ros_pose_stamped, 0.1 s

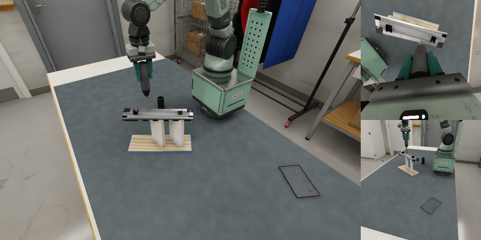R 437 10 1116, 0 0 -100, 99 -16 0, 37. Camera 703 676 1482, -42 -64 -65, -84 55 0
pose: {position: {x: 0.4367, y: 0.0102, z: 1.1160}, orientation: {x: 0.760, y: 0.650, z: -0.002, w: 0.000}}
gripper: {position: 0.0373}

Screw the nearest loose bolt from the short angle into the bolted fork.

pose: {position: {x: 0.4364, y: 0.0106, z: 1.1165}, orientation: {x: 0.760, y: 0.650, z: -0.002, w: -0.004}}
gripper: {position: 0.0006}
